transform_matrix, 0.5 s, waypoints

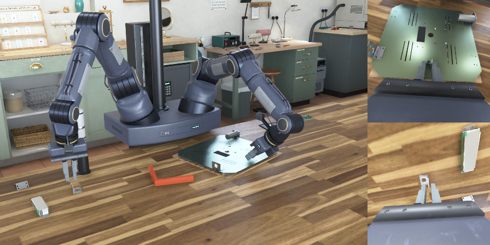R 342 -527 57, -13 2 -99, -14 -99 0, 12. L 495 94 34, -69 -13 -71, -20 98 2, 16. Base. Camera 1546 -836 614, -81 50 -31, 53 85 -2
right matrix: 0.980 -0.144 -0.134 0.342 -0.142 -0.990 0.024 -0.527 -0.136 -0.004 -0.991 0.057; gripper: 0.012
left matrix: -0.695 -0.197 -0.692 0.495 -0.151 0.980 -0.127 0.094 0.703 0.016 -0.711 0.034; gripper: 0.016
base: 0.000 0.000 0.000

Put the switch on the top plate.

right matrix: 0.980 -0.145 -0.134 0.342 -0.143 -0.989 0.023 -0.527 -0.136 -0.004 -0.991 0.057
left matrix: -0.695 -0.197 -0.691 0.496 -0.150 0.980 -0.128 0.095 0.703 0.015 -0.711 0.034; gripper: 0.031
